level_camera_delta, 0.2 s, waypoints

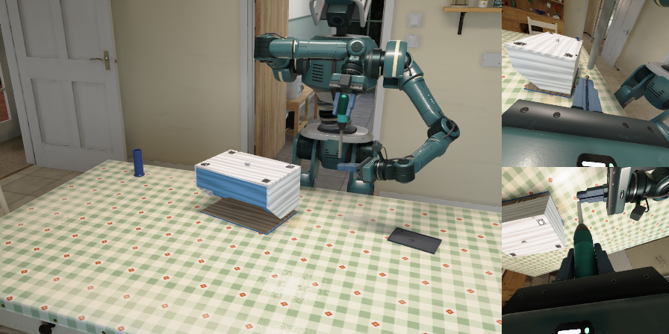R 293 367 1423, -24 90 -38, 85 0 -53, 34. L 306 556 1425, -82 15 55, 56 0 83, 2. Base. Camera 757, 0 36 93, 100 0 0

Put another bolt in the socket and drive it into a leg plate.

R500499500500500500467 L500494500500499500502 B500500500
